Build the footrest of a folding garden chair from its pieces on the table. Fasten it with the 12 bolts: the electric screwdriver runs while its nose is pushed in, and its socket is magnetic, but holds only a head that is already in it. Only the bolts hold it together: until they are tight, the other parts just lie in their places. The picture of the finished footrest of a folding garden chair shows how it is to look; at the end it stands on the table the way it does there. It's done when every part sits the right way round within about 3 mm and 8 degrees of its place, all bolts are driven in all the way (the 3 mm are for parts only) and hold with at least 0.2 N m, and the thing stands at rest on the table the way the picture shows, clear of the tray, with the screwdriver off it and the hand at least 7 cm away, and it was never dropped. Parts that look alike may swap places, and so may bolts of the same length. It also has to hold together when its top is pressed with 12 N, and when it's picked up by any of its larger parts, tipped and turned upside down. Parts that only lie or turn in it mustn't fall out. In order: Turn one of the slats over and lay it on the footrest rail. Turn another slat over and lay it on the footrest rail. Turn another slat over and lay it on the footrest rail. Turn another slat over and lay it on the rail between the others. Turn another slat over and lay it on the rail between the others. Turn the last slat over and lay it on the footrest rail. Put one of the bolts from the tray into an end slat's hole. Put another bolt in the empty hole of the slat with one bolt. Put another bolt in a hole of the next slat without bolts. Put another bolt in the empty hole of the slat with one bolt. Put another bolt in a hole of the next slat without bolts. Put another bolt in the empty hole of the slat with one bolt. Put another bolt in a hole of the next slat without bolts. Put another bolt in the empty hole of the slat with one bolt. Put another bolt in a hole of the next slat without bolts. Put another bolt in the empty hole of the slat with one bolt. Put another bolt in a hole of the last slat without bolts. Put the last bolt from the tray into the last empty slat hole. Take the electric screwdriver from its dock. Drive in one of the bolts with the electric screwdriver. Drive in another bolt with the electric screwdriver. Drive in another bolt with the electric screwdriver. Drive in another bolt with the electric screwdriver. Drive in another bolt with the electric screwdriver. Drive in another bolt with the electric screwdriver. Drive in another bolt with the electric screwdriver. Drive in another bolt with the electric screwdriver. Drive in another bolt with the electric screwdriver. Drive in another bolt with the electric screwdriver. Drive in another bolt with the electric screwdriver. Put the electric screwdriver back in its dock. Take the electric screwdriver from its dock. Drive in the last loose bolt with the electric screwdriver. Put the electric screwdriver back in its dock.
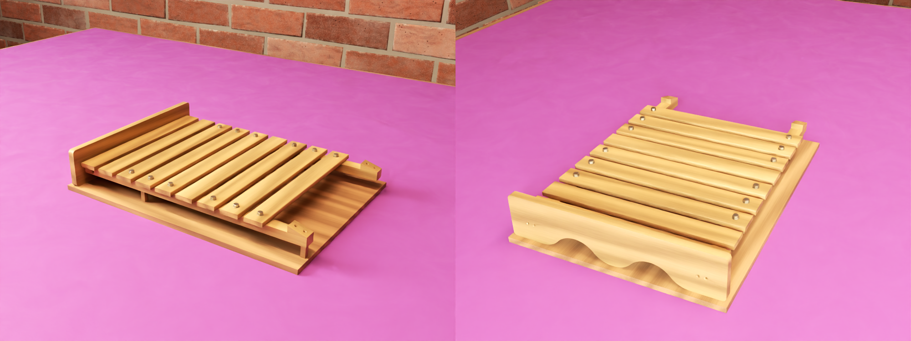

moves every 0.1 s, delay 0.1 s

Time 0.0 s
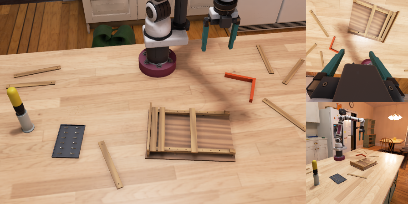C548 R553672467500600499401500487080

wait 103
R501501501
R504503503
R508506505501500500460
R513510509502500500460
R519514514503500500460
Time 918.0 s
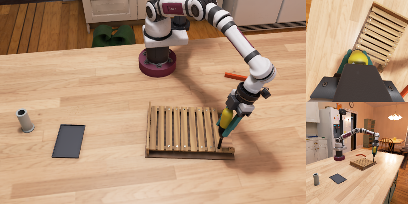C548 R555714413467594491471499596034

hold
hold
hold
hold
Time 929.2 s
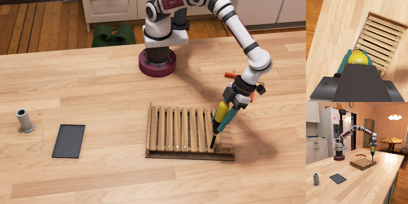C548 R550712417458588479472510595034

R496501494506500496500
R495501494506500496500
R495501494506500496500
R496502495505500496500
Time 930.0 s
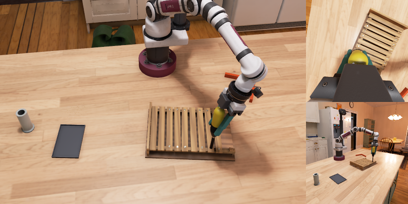C548 R548712413467594491473500596034

R500504500
hold
hold
hold
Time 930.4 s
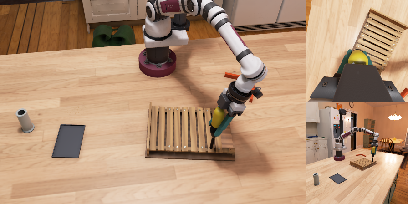C548 R548712413467594491473499596034

hold
hold
R500504500
R500505500
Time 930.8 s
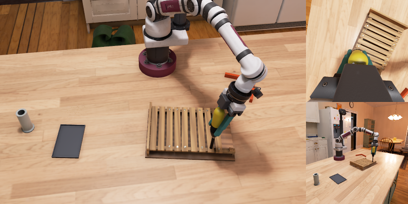C548 R548712413466594491473499596034

R500505500
R500505500
R499506500
R499507500
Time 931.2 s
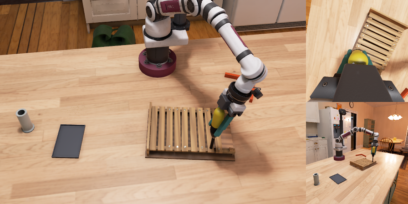C548 R548713413466594491473499596034

hold
hold
hold
hold
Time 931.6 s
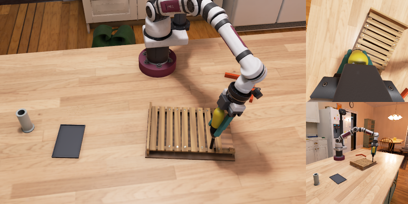C548 R548713413467594491473499596034

hold
hold
hold
hold
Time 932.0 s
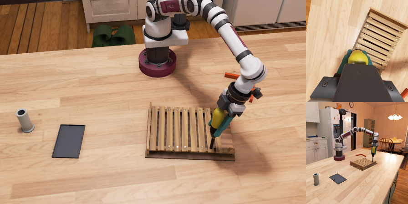C548 R548713413467594491473499596034

hold
hold
hold
hold
